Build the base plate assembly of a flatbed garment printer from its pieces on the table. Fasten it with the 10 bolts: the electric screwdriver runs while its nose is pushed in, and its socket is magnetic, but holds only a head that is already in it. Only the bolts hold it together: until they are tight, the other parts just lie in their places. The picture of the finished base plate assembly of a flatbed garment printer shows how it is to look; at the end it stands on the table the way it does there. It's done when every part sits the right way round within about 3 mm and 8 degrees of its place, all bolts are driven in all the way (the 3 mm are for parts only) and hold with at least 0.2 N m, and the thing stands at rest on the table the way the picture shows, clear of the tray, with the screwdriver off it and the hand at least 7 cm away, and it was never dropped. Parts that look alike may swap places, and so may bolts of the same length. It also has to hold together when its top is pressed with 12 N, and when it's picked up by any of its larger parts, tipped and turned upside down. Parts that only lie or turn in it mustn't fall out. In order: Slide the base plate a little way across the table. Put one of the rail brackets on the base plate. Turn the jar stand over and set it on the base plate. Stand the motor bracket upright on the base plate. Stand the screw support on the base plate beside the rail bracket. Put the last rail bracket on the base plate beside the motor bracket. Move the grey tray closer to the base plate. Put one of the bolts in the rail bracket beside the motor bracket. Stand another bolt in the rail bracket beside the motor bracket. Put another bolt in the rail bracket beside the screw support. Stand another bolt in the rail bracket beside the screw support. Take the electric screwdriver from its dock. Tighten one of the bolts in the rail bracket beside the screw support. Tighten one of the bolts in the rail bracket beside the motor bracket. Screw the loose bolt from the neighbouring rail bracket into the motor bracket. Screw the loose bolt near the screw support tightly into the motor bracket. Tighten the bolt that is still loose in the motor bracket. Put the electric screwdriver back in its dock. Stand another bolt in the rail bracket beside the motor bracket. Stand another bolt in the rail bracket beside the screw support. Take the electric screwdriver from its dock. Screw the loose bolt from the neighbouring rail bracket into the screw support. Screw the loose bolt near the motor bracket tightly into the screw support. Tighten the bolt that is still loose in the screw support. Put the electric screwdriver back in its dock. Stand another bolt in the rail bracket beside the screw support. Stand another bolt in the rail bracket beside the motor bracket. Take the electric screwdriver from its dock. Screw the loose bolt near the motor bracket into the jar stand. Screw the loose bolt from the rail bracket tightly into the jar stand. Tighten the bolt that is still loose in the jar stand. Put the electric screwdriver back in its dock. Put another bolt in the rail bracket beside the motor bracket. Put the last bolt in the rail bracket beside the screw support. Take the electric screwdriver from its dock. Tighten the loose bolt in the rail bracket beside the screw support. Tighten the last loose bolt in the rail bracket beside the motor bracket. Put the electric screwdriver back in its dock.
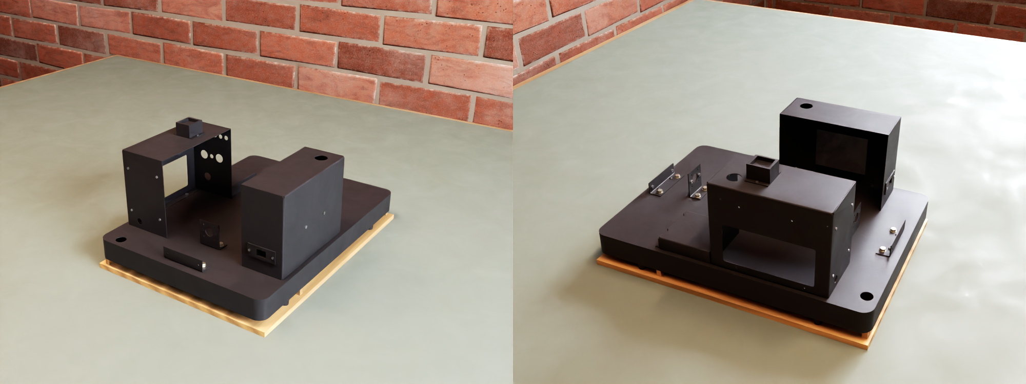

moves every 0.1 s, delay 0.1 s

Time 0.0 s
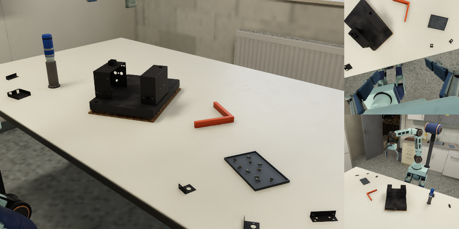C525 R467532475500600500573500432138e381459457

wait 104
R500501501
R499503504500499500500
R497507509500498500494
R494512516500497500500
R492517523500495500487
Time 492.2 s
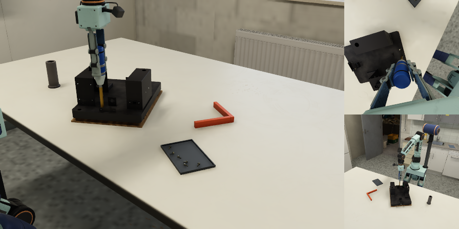C525 R450582510500600500482500402036e384465477

hold
hold
hold
hold
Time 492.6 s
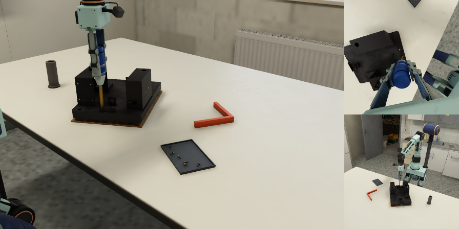C525 R450582510500600500482500402036e384465477

hold
hold
hold
hold
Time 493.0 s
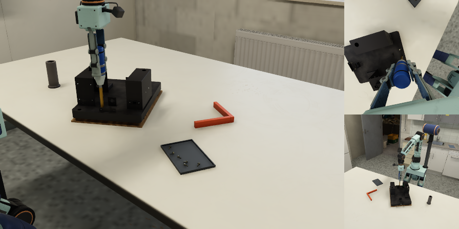C525 R450582510500600500482500402036e384465477

hold
hold
hold
hold
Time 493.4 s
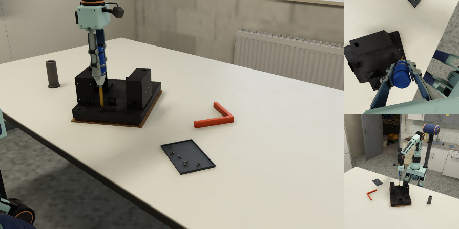C525 R450582510500600500482500402036e384465477

R500503500
hold
hold
hold
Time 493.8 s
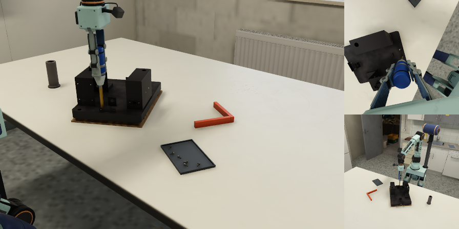C525 R450582510500600500482500402036e384465477

hold
hold
hold
hold
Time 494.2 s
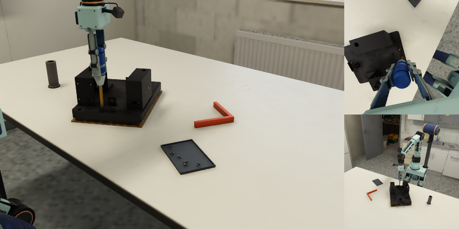C525 R450582510500600500483500402036e384465477

hold
R500503500
hold
hold
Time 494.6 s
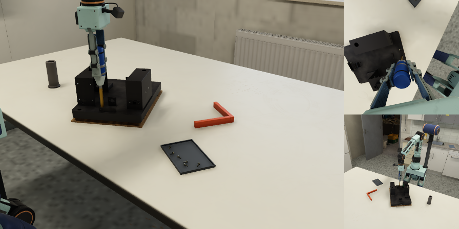C525 R450582510500600500482500402036e384465477

hold
hold
hold
hold
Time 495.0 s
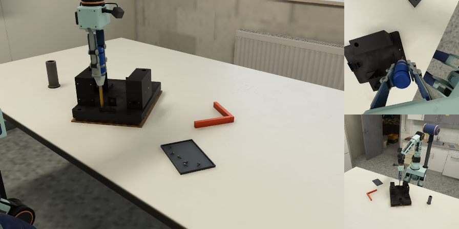C525 R450582510500600500482500402036e384465477

hold
hold
hold
hold
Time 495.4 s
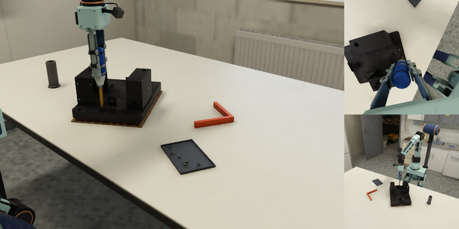C525 R450582510500600500482500402036e384465477

hold
hold
hold
hold
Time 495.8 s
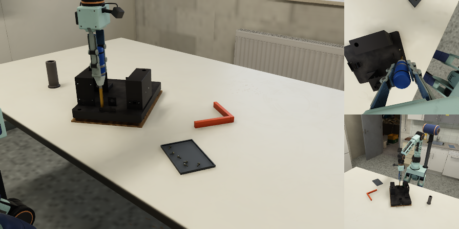C525 R450582510500600500482500402036e384465477

hold
R500502500
R500500500
R500497500
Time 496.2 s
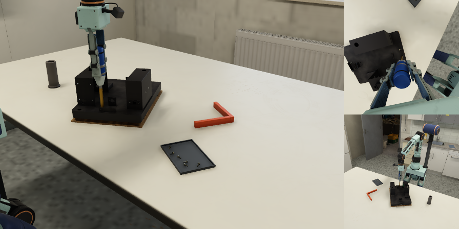C525 R450582510500600500482500402036e384465477

R500495500
R500494500
R500493500
hold
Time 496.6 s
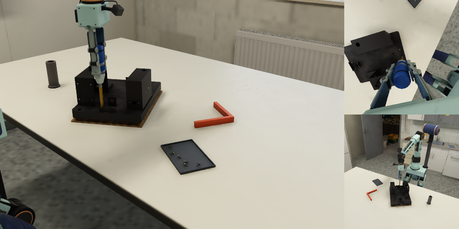C525 R449580510500600500482500402036e383464475

hold
hold
hold
hold
